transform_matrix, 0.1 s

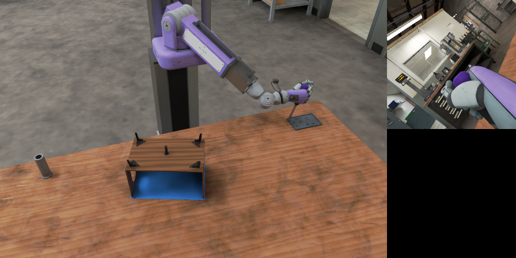R 468 520 202, -50 86 9, 86 50 7, 0, tips 36 65 101, 19 31 73, 6 29 74, -8 26 70, -21 27 70. Base. Camera 1567 -364 1031, -74 20 -64, 29 96 -3
matrix: -0.018 0.864 -0.503 0.468 -0.115 0.498 0.859 0.520 0.993 0.073 0.091 0.202; gripper: 0.000; thumb: 0.036 0.065 0.101; index: 0.019 0.031 0.073; middle: 0.006 0.029 0.074; ring: -0.008 0.026 0.070; little: -0.021 0.027 0.070
base: 0.000 0.000 0.000

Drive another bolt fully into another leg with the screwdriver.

matrix: 0.107 0.867 -0.487 0.492 -0.022 0.491 0.871 0.532 0.994 -0.083 0.071 0.191; thumb: 0.035 0.071 0.098; index: 0.020 0.031 0.058; middle: 0.006 0.029 0.073; ring: -0.009 0.029 0.054; little: -0.017 0.027 0.053
